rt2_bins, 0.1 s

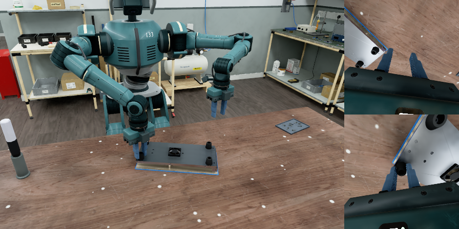R 496 -67 61, 0 0 -100, -39 92 0, 23. L 419 290 152, 0 0 -100, -26 97 0, 41. Base. Camera 1296 -184 656, -85 26 -47, 29 96 1

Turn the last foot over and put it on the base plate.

0 128 128 127 128 128 128 254 128 128 128 128 128 128 161 128 128 128
